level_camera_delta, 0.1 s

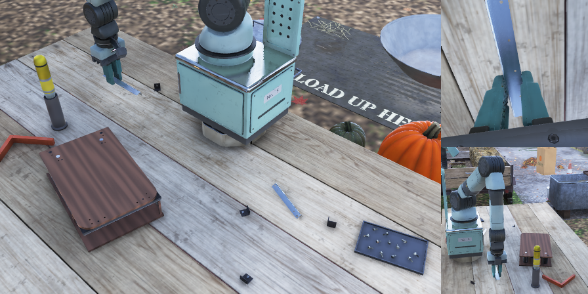R -341 788 1237, 0 100 3, -66 2 -75, 19. Camera 871, -1 66 75, 100 1 0

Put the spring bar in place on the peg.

R498455492504462500493
